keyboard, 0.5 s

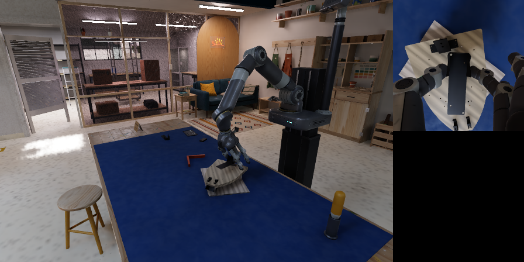R 185 549 1103, 22 94 24, 66 4 -75, 34, tips 0 -30 175, 30 95 176, 0 28 178, -30 94 176. Base. Camera 690, -1 33 94, 100 2 0

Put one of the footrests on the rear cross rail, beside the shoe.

> d34 f22 s5 q14 l4 x15
